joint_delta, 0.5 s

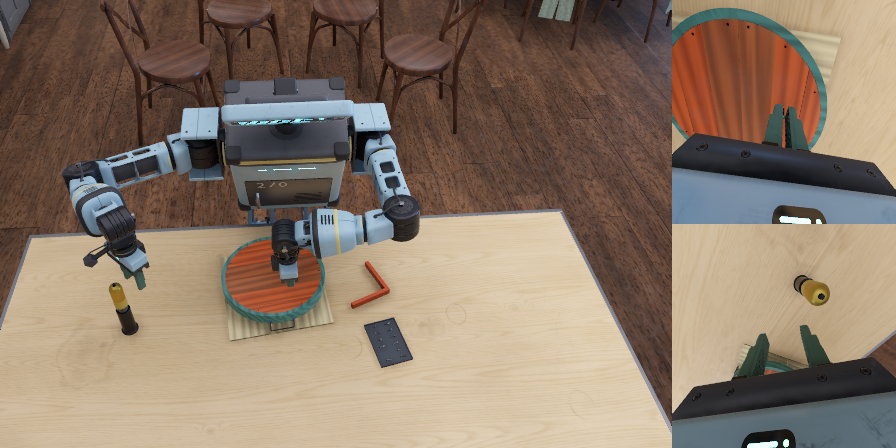R joints 115 71 -70 106 -86 107 -100, 456 -414 247, -1 0 -100, -71 -71 1, 44. L joints 120 11 -96 104 96 -86 4, 394 -10 131, -10 5 -99, 99 3 -10, 6. Torso joints 392. Base. Camera 1505 -17 1495, -70 8 -71, 9 100 3

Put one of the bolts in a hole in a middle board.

R506499503500503505501500 L469421526577397627624494 T496 B500500500
